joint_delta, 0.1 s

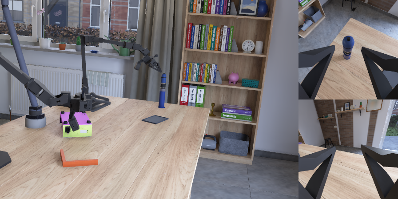R joints 25 -7 137 0 -40 0, 474 -279 998, 91 42 -1, 42 -91 1, 52. L joints -29 -5 102 1 38 -1, 477 695 1009, 62 33 -71, 47 -88 0, 54. Camera 897 -1465 1298, -21 95 -22, 97 23 7

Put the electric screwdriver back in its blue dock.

done
